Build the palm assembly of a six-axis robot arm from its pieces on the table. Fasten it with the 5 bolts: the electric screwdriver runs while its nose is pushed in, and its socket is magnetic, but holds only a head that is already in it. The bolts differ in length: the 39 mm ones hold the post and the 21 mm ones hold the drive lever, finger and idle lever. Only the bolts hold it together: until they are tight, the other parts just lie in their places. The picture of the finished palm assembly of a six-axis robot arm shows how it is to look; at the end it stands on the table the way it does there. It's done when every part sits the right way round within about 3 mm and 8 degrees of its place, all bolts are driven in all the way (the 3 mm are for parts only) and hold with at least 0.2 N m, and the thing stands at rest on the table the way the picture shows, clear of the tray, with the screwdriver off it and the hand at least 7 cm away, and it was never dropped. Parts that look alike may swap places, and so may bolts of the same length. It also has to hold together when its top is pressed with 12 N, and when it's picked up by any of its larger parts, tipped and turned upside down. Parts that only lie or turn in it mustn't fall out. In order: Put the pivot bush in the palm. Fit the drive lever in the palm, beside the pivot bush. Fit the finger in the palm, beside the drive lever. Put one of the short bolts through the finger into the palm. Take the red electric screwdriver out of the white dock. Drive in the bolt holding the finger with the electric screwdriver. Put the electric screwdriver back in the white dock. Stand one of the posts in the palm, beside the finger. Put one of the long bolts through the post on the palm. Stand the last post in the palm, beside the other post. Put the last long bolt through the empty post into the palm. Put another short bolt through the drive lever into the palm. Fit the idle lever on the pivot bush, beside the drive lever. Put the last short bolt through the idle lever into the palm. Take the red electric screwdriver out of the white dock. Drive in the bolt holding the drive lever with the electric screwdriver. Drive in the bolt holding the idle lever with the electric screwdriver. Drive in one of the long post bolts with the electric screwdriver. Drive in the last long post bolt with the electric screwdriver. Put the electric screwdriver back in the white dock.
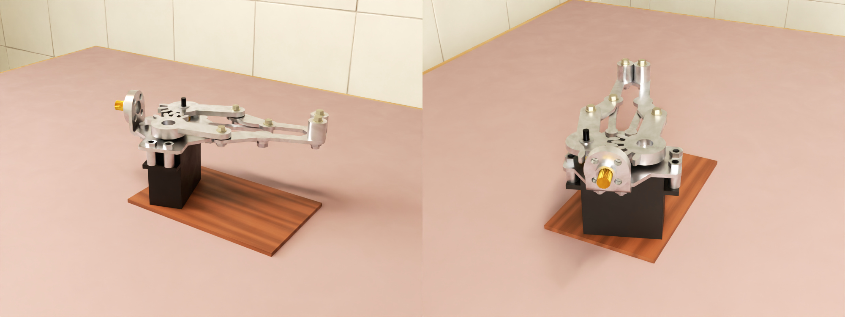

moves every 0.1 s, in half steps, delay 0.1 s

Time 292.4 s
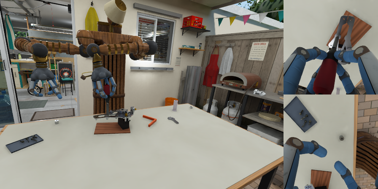C516 R348570469501600499544500590032t500475663i646500657m500526663r354500658e271491539 L448562467531595495405531510032t500525676i525499676m499474676r476500676e516482525

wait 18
L505518503
L505510505e500502500
L505500505
L505490503
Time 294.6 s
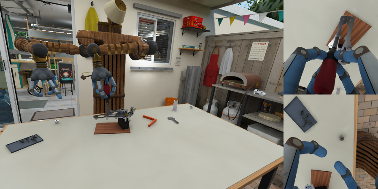C516 R348570469501600499544500590032t500475663i646500657m500526663r354500658e271491539 L448562467531595495405531510032t500525677i525499677m499474676r476501676e516481525

L505480503
L503476505m502531482
L504470507
L505470511e500484502
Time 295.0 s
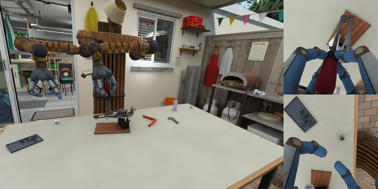C516 R348570469501600499544500590032t500475663i646500657m500526663r354500658e271491539 L449559467530595495405531510032t500526677i525500677m498474676r475502677e516480526

L504480509t500477487
L503490505
hold
hold
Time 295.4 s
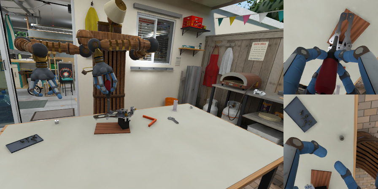C516 R348570469501600499544500590032t500475663i646500657m500526663r354500658e271490539 L449555468530595495405531510032t500526677i525500677m498474676r475502677e518477526

hold
hold
Li470500481
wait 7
Lm502530483
hold
Lt500477486r532497479
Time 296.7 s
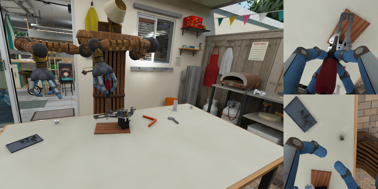C516 R348570469501600499544500590032t500475663i646500657m500526663r354500658e271491539 L449555468530595495405531510032t500526677i525500677m498474676r475502677e518477526

hold
Lm502530482
hold
hold
hold
hold
hold
L501496504
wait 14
L500500502500500502500
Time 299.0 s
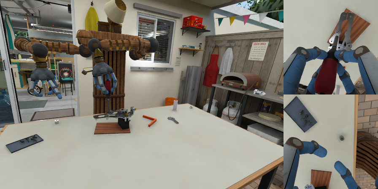C516 R348570469501600499544500590032t500475663i646500657m500526663r354500658e271491539 L449555468530595495405531510033t500526677i525500677m498474676r475501677e518477526

L500504498501500506500
L499508496502500508500
L500510498501498506500
L500508500501498504500
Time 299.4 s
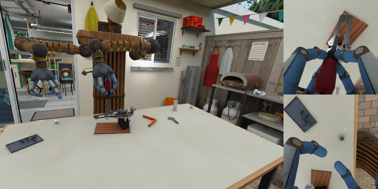C516 R348570469501600499544500590032t500475663i646500657m500526663r354500658e271491539 L449557467527596497404527510033t500526677i525500677m498474676r475501677e518479526

L500506500500500502500
L500502502
L501500504
L501500504
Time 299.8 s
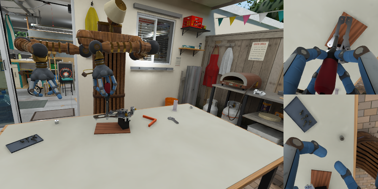C516 R348570469501600499544500590032t500475663i646500657m500526663r354500658e271491539 L448559467525597497404526510033t500526677i525500677m498474676r475501677e519481526

L501502504
L500504502
L500504502
L501504504
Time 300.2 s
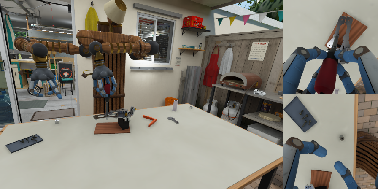C516 R348570469501600499544500590032t500475663i646500657m500526663r354500658e271491539 L448560467526597497404526510032t500526677i525500677m498474676r475501677e519482526

L501506504
L501506504i470500482m502530483e495502497
Re501510496 L501506504
L502504501
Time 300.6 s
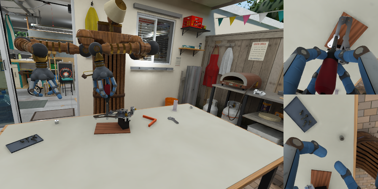C516 R348570469501600499544500590032t500475663i646500657m500526663r354500658e271490539 L448561467526597497404526510032t500526677i525500677m498474676r475501677e518482526

L501504504
L501506504
L503506503
L503508503
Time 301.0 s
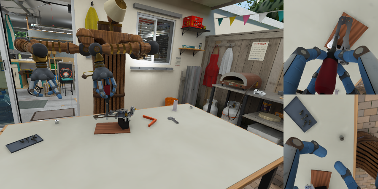C516 R348570469501600499544500590032t500475663i646500657m500526663r354500658e271491539 L448562467526597497404526510032t500526677i525499677m498474676r475501677e518482526

L501510504
L501512504
L501512504
L503514503
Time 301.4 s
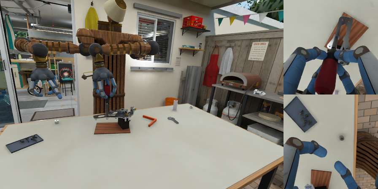C516 R348570469501600499544500590032t500475663i646500657m500526663r354500658e271491539 L448563467526597497404526510032t500525677i525499677m498474676r475501676e518482526

L503514503
L503516503
hold
L503516503t500479488i469501480m502531482r531499481
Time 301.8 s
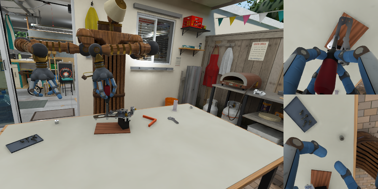C516 R348570469501600499544500590032t500475663i646500657m500526663r354500658e271491539 L448563467526597497404526510032t500525677i525499677m498474676r476501676e518483526

hold
hold
hold
hold
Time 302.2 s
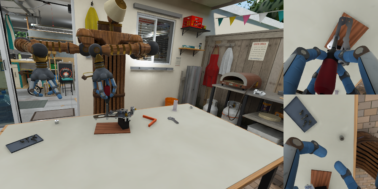C516 R348570469501600499544500590032t500475663i646500657m500526663r354500658e271492539 L448563467526597497404526510032t500525677i525499677m498474676r475501676e518483526

hold
hold
hold
hold
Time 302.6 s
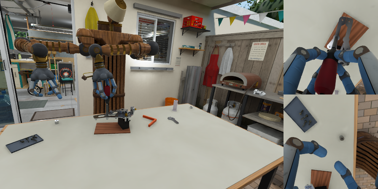C516 R348570469501600499544500590032t500475663i646500657m500526663r354500658e271492539 L448563467526597497404526510032t500525677i525499677m498474676r475501676e518483526

hold
hold
hold
hold
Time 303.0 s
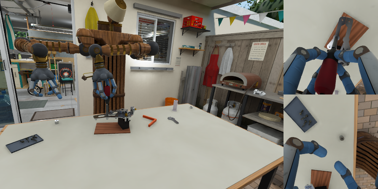C516 R348570469501600499544500590032t500475663i646500657m500526663r354500658e271491539 L448564467526597497404526510032t500525677i525499677m498474676r475501676e518483526

hold
hold
hold
hold
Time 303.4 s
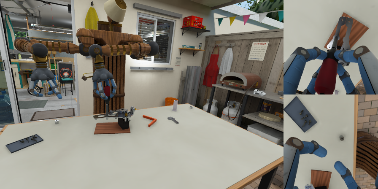C516 R348570469501600499544500590032t500475663i646500657m500526663r354500658e271491539 L448564467526597497404526510032t500526677i525499677m498474676r475501676e518483526

L501508504
Li471506481m508531482r532494481
Li470504481
L503510503r532496480
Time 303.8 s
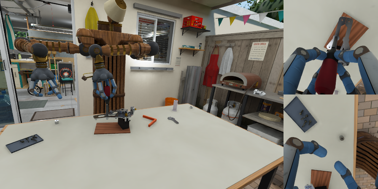C516 R348570469501600499544500590032t500475663i646500657m500526663r354500658e271491539 L448564467525597497404526510032t500525677i525498677m497474676r475502676e518483526

Li469503480
L503512503
hold
hold
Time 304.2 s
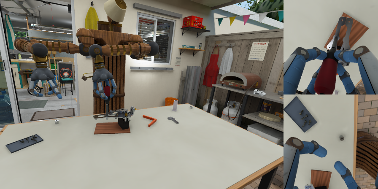C516 R348570469501600499544500590032t500475663i646500657m500526663r354500658e271491539 L448564467525597497404526510032t500525677i525498677m498474676r476502676e518483526

Li469504480
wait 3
L503502503r531496480
L503462503
L503428503e499466502
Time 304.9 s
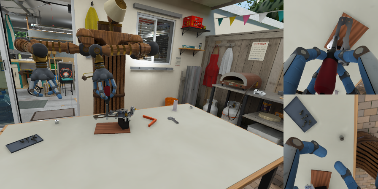C516 R348570469501600499544500590032t500475663i646500657m500526663r354500658e271492539 L448563467525597497404526510032t500525677i525499677m498474676r476502676e518483526

L501442504
L501474506t500478487r531496481
Lm502530482
Li468502479
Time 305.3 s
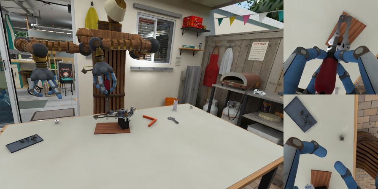C516 R348570469501600499544500590032t500475663i646500657m500526663r354500658e271491539 L448554467525597497404526510032t500526677i525500677m499475676r476502676e519478526

hold
hold
hold
hold
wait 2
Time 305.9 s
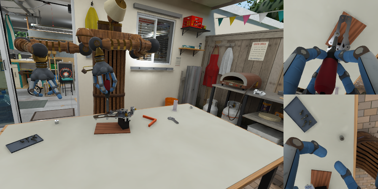C516 R348570469501600499544500590032t500475663i646500657m500526663r354500658e271491539 L448554467525597497404526510032t500526677i525500677m499475676r476502677e519478526

Li468501479
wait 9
Lm501530482
hold
hold
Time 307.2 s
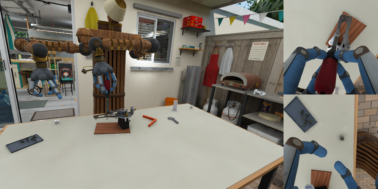C516 R348570469501600499544500590032t500475663i646500657m500526663r354500658e271491539 L448554467525597497404526510032t500526677i525499677m499474676r476502677e519478526

hold
Lm502530482
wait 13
Lt501478487
Lt501478487
Lt501478487
Lt501478487
L503492503t501478487
L506478507t501478487
L517466516500504502500t501478487
L537470534504516501500t501478487e537482517
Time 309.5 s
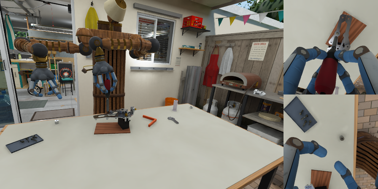C516 R348570469501600499544500590032t500475663i646500657m500526663r354500658e271491539 L449552467525597497404526510032t500526677i525499677m499474676r476502677e519477527

L555480548509530502500t501478487
L571490558513540503500t501478487
L578498565515546502500t501478487e582502539
L583504566517552502500t501478487
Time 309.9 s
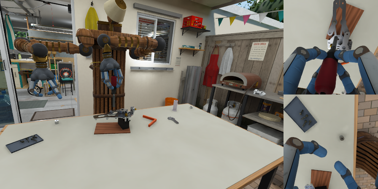C516 R348570469501600499544500590032t500475663i646500657m500526663r354500658e271491539 L460548477523597497408523531032t500526677i525499677m499474676r476502677e533475533

L581504566517556504500t501478487e583508551
L581504566518558506500t501478487
L578502565518560506500t501478487e577512559
L575502561518560506500t501478487r531497480
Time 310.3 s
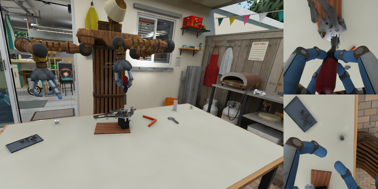C516 R348570469501600499544500590032t500475663i646500657m500526663r354500658e271492540 L475550489520598499425516564032t500526677i525499677m499474676r476502677e553476545

L571502558516560506500t501478487
L568502557516560506500t501478487e561512561
L568502557514562507500t501478487
L568500557514560507500t501478487
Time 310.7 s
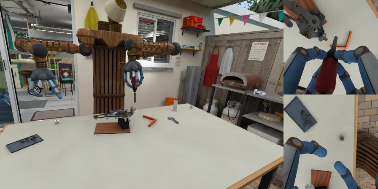C516 R348570469501600499544500590032t500475663i646500657m500526663r354500658e271492540 L492551504515599503467503594032t500526677i525499677m499474676r476502677e569479560

L568502557514560507500t501478487e550516568
L567502553512560507500t501478487
L565502554512560507500t501478487
L565502554512560507500t501478487i468501479e539516573
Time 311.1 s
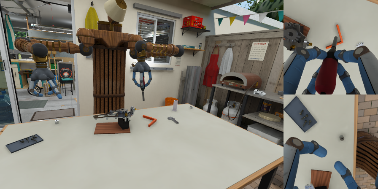C516 R348570469501600499544500590032t500475663i646500657m500526663r354500658e271491540 L507552516511599505514493599031t500525677i525499677m499475676r476502677e581483577

L563500552511560510500t501479487
L563498552511560510500t501479487e530484579
L565500552509560510500t501479487e526468580
L563500554509560510500t501479488m501530482
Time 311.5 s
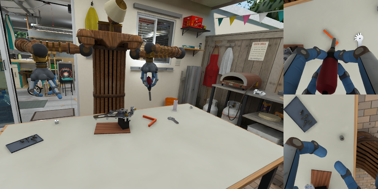C516 R348570469501600499544500590032t500475663i646500657m500526663r354500658e271492540 L521553528507599509558489581031t500525677i525499677m499475676r476501677e589484595

L563502554509560510500t501479488
L563504552509560510500t501479488e518522578
L563502552507560511500t501479488e514516579
L563500552507562513500t501479488e508484582
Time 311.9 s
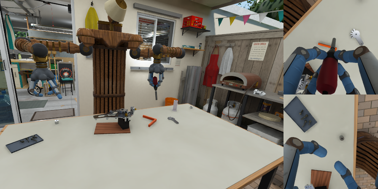C516 R348570469501600499544500590032t500475663i646500657m500526663r354500658e271492540 L535554539503599512589492545031t500525677i525499677m499475676r476501677e594486614

Re503496495 L565498554505562513500t501479488e504470581
L564500556505560513500t501479488
L566500556503560512500t501479488e501512578
L570504557503560514500t501479488
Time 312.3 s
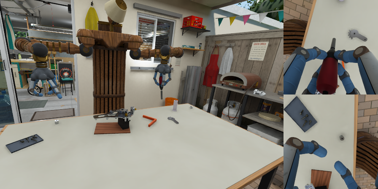C516 R348569469501600499544501590032t500475663i646500657m500526663r354500658e271491539 L549554551499599515600501499031t500525677i525499677m499475676r476501677e596484634

L572502558503560514500t501479488e492486576
L573502560503558514500t501479488e488470573
L573498562503558512500t501479488e487488571
L576500563501558514500t501479488
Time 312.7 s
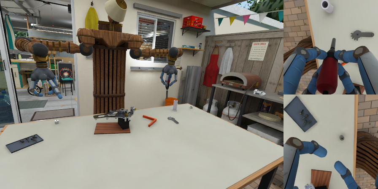C516 R348570469501600499544501590032t500475663i646500657m500526663r354500658e271491539 L565555564496598518589512455031t500525677i525499677m499475676r476501677e594483652

L580500564500556515500t501479487e484502566
L579506567500552515500t501479487i468500479e478470561
L576502563501548512500t501479487e480470552
L566500556501540510500t501479488r531498480
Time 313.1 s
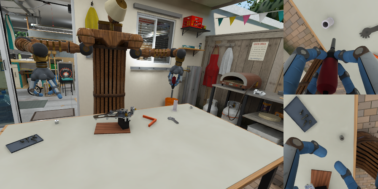C516 R348569469501600499544501590032t500475663i646500657m500526663r354500658e271491539 L583557578493598521560521423031t500525677i525499677m499475676r476501677e589482668

L553502546500530506500t501479488e488504534
L535512532499516502500t501479488
L519512518500506500500t501479488
L506508509t501479487
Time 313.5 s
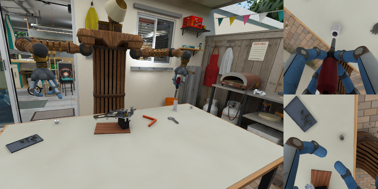C516 R348570469501600499544501590032t500475663i646500657m500526663r354500658e271491539 L595559588491597522540524411031t500525677i525499677m498475676r476501677e586483677

Lt501479487
Lt501479487
Lt501479487
Lt501479488
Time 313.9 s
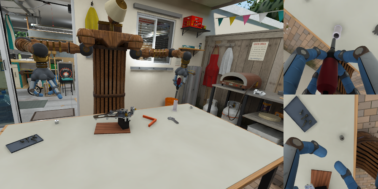C516 R348570469501600499544500590032t500475663i646500657m500526663r354500658e271491539 L596560589492597522539524411031t500525677i525499677m498475676r476501677e586484677

Lt501479488
Lt501479488
Lt501479488
Lt501479488
Lt501479488
Lt501479488
Lt501479488
Lt501479488
Lt501479488
Lt501479488
Lt502479488
Lt502479488
Lt502479488
Lt502479488
Lt502479488
Lt502479488
Lt502479488
Lt502479488
Lt502479488
Lt502479488
Lt502479488i467501479r531499480
L499498502498500499500t502479488
L499504502491500496500t502479488m501529483
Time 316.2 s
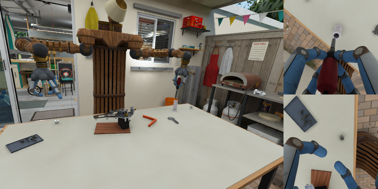C516 R348570469501600499544500590032t500475663i646500657m500526663r354500658e271491539 L596560589492597522539524411031t500525677i525499677m498475676r476501677e586484677

L497510505486500495500t502479488
L497512505489500497500t502479488
L499508504493500498500t502479488
L498504500t502479488
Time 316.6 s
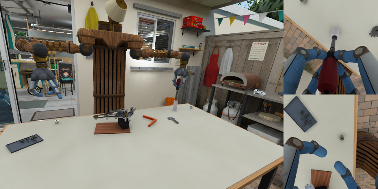C516 R348570469501600499544501590032t500475663i646500657m500526663r354500658e271491539 L596563590494599515540516410031t500525677i525499677m498475676r476502677e584488683

L498504500t502479488
L498506500t502479487
L499508502t502479487m502529483
L499510502t502479488
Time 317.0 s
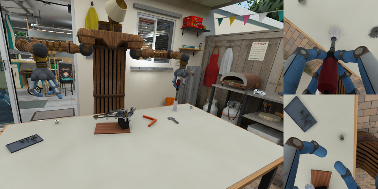C516 R348570469501600499544500590032t500475663i646500657m500526663r354500658e271491539 L596565589495599514540515409031t500525677i525499677m498475676r476502677e583489683

L499516502t502479488e503504495
Re501504498 L498526500t502479488
L498536500t502479488
L498546500t502479488r531498480
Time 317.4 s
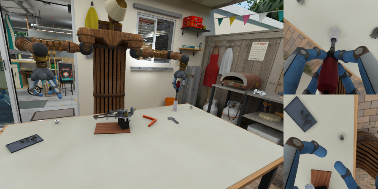C516 R348569469501600499544501590032t500475663i646500657m500526663r354500658e271491539 L596569590495599514540515410031t500525677i525499677m498475676r476502677e584491683

L500548500t502479488e502522493
L499550502t502479488
L499544502t502479488
L498534500t502479487i467501478
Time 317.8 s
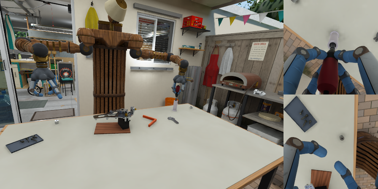C516 R348570469501600499544501590032t500475663i646500657m500526663r354500658e271492539 L596581589495599514540515410031t500525677i525499677m498475676r476502677e584497682

L498524500t502479487
L498518500t502479487
L499512502t502479488
L499508502t502479488
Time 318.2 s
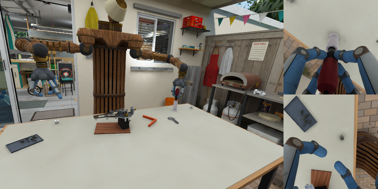C516 R348570469501600499544501590032t500475663i646500657m500526663r354500658e271492539 L596587589495599514540515410031t500525677i525499677m498475676r476502677e584502682

L499506502t502479488
L498506500t502479488
L498504500t502479488
Lt502479487
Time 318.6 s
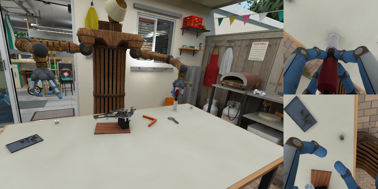C516 R348570469501600499544501590032t500475663i646500657m500526663r354500658e271492539 L596590589495599514540515410031t500525677i525499677m498475676r476502677e583503682

L497502503t501486492i477501487m501519490r521499488
Lt500497499i494500498m500505498r505500498
L498498500t500501500i501500500m500499500r499500500
Lt500501500i501500500m500499500r499500500
